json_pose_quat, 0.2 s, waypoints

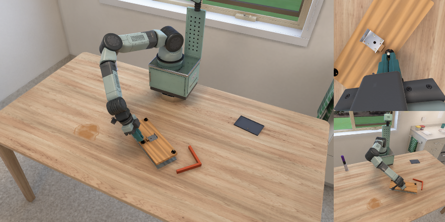R 511 48 81, -14 43 -89, 97 26 -3, 6. Camera 1369 608 1160, -68 -32 -66, -44 90 1
{"arm": {"position": [0.511, 0.048, 0.081], "rotation": [0.191, -0.595, -0.770, -0.130], "gripper": 0.006}}

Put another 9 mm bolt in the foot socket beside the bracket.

{"arm": {"position": [0.511, 0.048, 0.078], "gripper": 0.004}}
